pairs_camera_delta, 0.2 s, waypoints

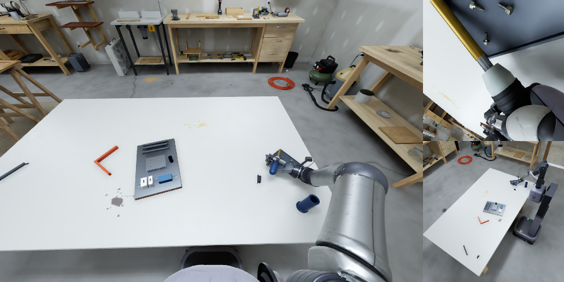R 289 69 717, -64 -76 13, -45 51 74, 0, tips 14 55 98, 18 60 104, 4 32 102, -11 45 100. Base. Head 0 50. Camera 1428, 0 -65 -76

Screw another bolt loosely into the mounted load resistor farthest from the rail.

position x=-2 y=+1 z=-3 rotation rx=-1.0 ry=+0.8 rz=-1.3 thumb thumb_x=+2 thumb_y=+14 thumb_z=-9 index index_x=-1 index_y=-7 index_z=-1 middle middle_x=+1 middle_y=-4 middle_z=-3 ring ring_x=+0 ring_y=-1 ring_z=+0 | base forward=+0 left=+0 turn_left=+0.0
